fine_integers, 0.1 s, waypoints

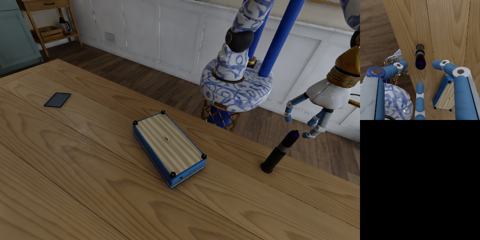R 335 307 249, -1 -1 -100, 74 -67 0, 60, tips 0 -38 147, 33 19 147, -33 19 147. Base. Camera 854 129 577, -67 -30 -68, -48 87 9
33485,30697,24936,28677,12684,-150,5990,0,-3791,14672,3303,1919,14705,-3272,1881,14677,0,0,0

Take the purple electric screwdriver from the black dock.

33462,30574,24711,28672,12683,-16,6402,0,-4191,14672,3603,2119,14705,-3672,2081,14677,-4,39,1
